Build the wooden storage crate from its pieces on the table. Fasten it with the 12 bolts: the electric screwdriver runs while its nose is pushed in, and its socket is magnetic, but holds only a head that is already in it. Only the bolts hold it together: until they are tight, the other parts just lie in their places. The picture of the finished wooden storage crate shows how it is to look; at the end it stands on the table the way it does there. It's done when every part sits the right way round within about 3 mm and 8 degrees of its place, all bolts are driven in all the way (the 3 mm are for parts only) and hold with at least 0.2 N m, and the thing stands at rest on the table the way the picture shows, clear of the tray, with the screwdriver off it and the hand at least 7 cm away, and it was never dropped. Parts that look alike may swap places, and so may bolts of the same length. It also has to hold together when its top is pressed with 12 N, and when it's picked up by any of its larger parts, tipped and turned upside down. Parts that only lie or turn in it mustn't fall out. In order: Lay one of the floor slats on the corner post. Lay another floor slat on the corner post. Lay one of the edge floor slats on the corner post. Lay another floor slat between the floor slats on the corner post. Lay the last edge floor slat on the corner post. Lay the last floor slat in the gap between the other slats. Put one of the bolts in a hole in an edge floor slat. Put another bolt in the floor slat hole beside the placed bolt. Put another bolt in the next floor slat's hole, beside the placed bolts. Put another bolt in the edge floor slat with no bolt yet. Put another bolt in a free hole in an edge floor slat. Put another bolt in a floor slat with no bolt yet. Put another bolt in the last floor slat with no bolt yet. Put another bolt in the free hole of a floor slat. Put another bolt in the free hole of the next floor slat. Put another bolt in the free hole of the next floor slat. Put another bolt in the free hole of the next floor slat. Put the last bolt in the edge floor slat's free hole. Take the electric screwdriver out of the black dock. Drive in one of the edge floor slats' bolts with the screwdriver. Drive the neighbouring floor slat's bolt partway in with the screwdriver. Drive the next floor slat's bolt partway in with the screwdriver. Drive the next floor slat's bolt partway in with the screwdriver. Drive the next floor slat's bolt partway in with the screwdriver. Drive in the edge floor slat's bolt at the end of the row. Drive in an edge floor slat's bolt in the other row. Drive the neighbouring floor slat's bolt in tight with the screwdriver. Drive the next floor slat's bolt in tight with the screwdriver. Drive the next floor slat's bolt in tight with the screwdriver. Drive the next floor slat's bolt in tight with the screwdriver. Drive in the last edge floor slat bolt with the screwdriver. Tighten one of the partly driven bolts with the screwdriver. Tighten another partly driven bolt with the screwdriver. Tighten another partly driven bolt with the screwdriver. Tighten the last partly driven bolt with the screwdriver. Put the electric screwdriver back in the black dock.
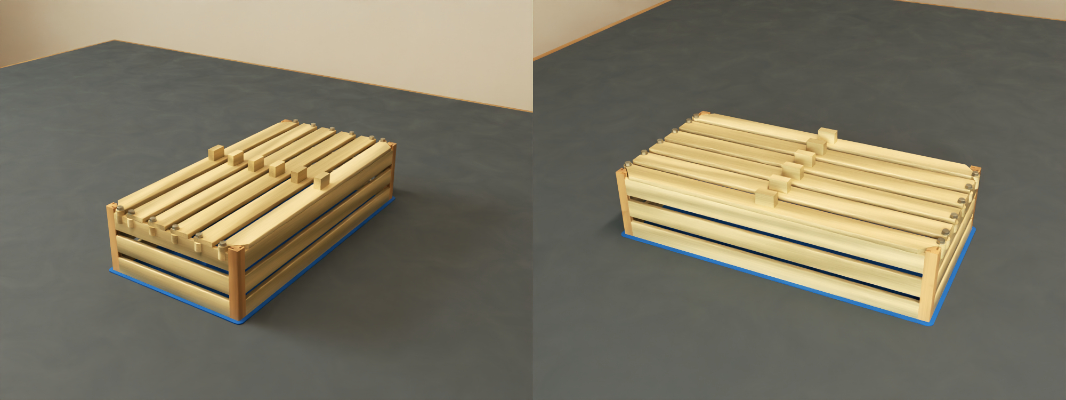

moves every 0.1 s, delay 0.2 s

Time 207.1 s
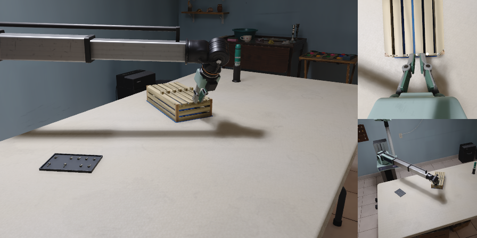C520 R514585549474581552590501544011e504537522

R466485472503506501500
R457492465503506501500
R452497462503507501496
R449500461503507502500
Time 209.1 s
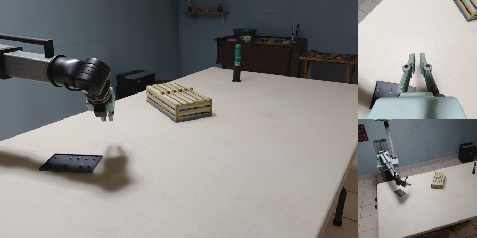C520 R435585491495569573600500507010e415544460

R452511466503506500500
R457513469503506500500
R463514473503505500500
R469515477502504500500
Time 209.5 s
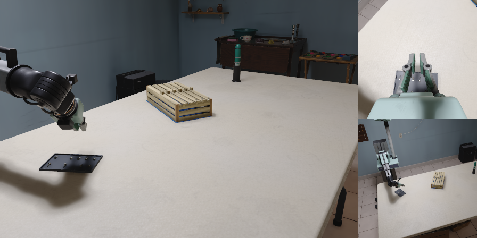C520 R418588479501565576600501499010e396548450

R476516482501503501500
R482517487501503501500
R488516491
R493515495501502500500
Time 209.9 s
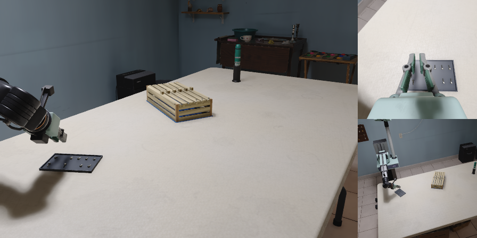C520 R407593471505563577600501493010e386553443

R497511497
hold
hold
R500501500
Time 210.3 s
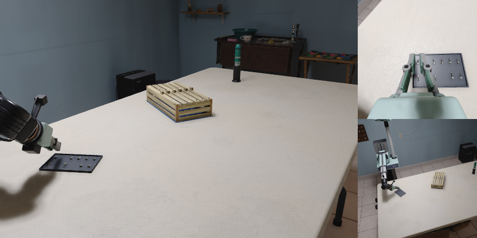C520 R405598470506562578600501491010e384557442

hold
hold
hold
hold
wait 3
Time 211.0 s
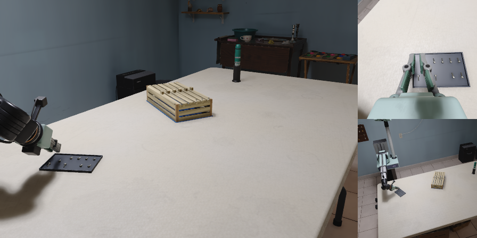C520 R405598470506563578600501491010e384557442

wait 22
R500497500
R500492500
R501484500
R503476500502501500500
R512473499504502499500
R523475497506503499500
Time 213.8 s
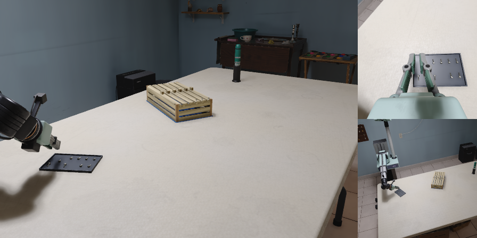C520 R405594469506562578600501491010e384553442

R533486496507504499500
R538499495508504499500
R534512495508504499500
R526520495507504499500
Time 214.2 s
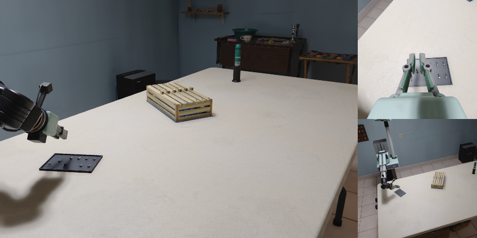C520 R414588468510556582599501487010e391552438

R516522497506504499500
R508522499504503499500
R504518499503502499500
R501514500
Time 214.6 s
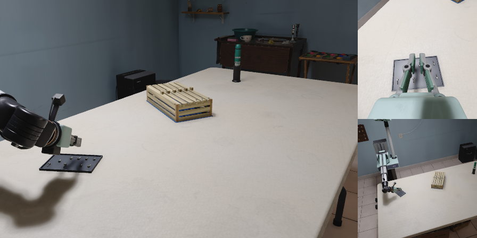C520 R421595467514550586599501483010e396561435

R500509500
hold
hold
hold
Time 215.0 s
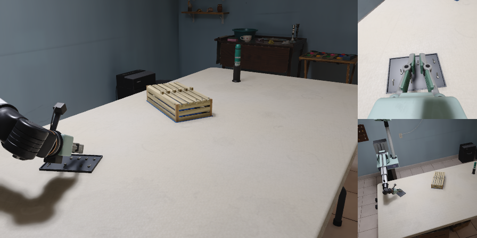C520 R422599467515548586598501482010e396565434

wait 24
R500503500
R500505499
R500508499
R500508499
R500508500
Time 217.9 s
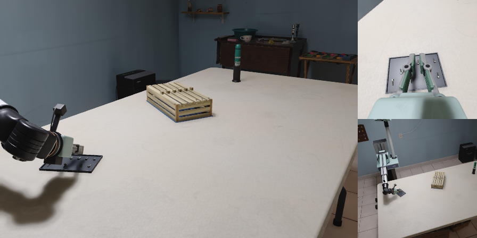C520 R422600467515549586598501482010e396566434

R500507500
R501505500
R501504500
R500503500
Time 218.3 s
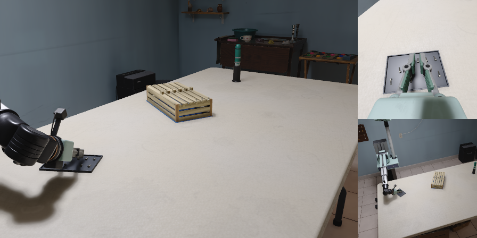C520 R422603467515549586598501482010e396568434

R500503500
hold
R500501500500500500490
R500500500
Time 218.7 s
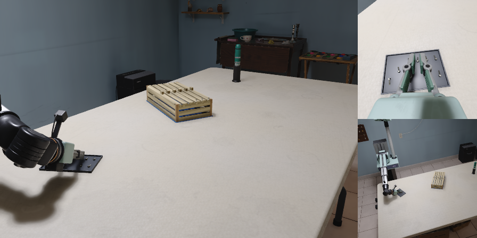C520 R422604467515549586598501482010e396569434

hold
hold
hold
hold
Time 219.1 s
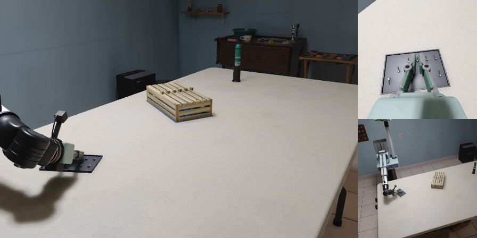C520 R422604467515549586598501482006e396569434

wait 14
R500497500
R501492500
R502485503499500500500
R503478508496499501500
R505475519493497501500
R508475530490496502500
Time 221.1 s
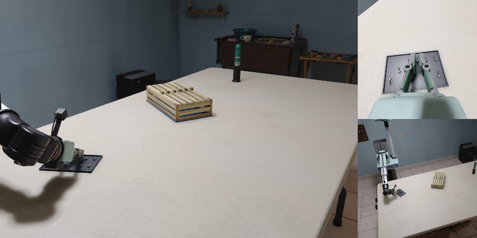C520 R422601468515549586598501482006e397565435

R512478542488495502500
R515481552487495502500
R517484558486495502500
R516487560485495501500
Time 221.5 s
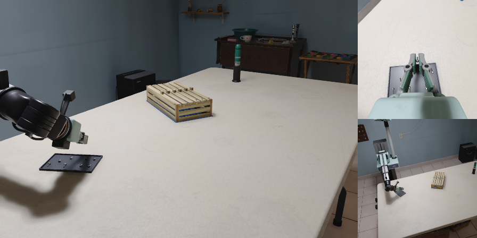C520 R425592478510560580599501487006e402552450

R515489559485494501500
R514490558485494501500
R514491558485494501500
R515491559485494500500
